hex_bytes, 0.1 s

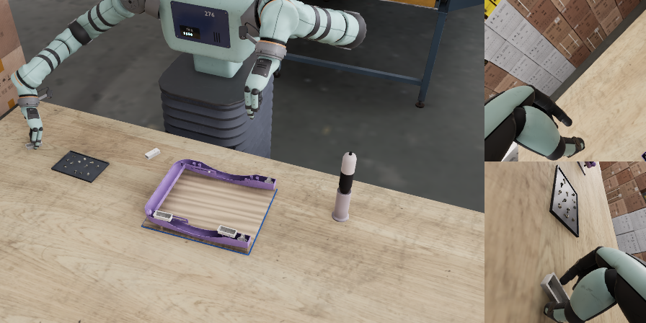R -662 1117 1420, -26 95 -16, 51 0 -86, 18, tips 13 18 104, 13 60 105, 5 36 62. L 30 690 994, -1 100 1, 34 0 94, 11, tips 13 -23 105, 13 -56 106, 5 -36 62. Base. Camera 1132, 0 64 77, 100 -1 0

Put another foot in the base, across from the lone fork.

800800800800800800D5F7FE8328008027CB7FD800800800800800800800800800DD7800800800800800800800800800800800800
